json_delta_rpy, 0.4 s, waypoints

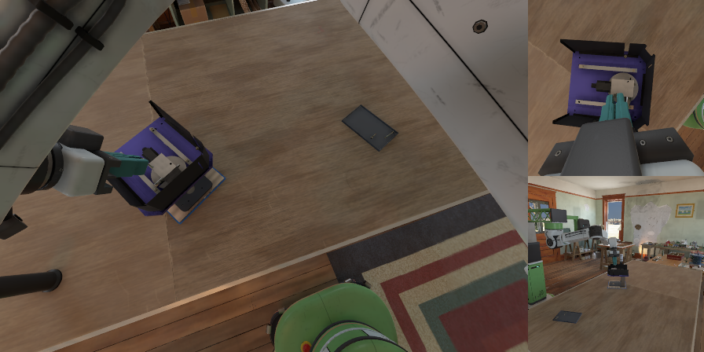R 706 341 199, 30 -32 -90, -72 -70 1, 6. Base. Head -20 68. Camera 495 176 506, 34 -13 -93, -34 -94 0

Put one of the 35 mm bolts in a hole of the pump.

{"arm": {"position": {"x": 0.0, "y": -0.8, "z": -10.4}, "grip": 0.00}, "base": {"forward": 0.0, "left": -0.1, "turn_left": 0.0}, "head": {"pan": -0.1, "tilt": 0.0}}
